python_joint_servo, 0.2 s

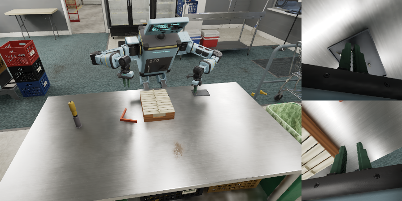R joints 114 76 -75 123 -86 99 -104, 409 -369 940, 1 -1 -100, -49 -87 1, 22. L joints 96 57 -82 121 -107 86 -78, 425 252 785, 0 0 -100, -62 78 0, 6. Torso joints 370. Base. Camera 1619 -505 1681, -77 21 -60, 27 96 0
right.servo_j([1.989, 1.327, -1.302, 2.142, -1.503, 1.731, -1.816])
right.gripper.move(0.022)
left.servo_j([1.673, 0.987, -1.426, 2.106, -1.875, 1.509, -1.360])
left.gripper.move(0.006)
torso.move(0.370)
base.move(0.000, 0.000, 0.000)

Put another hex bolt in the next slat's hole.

left.servo_j([1.721, 0.994, -1.387, 2.135, -1.810, 1.570, -1.348])
left.gripper.move(0.000)
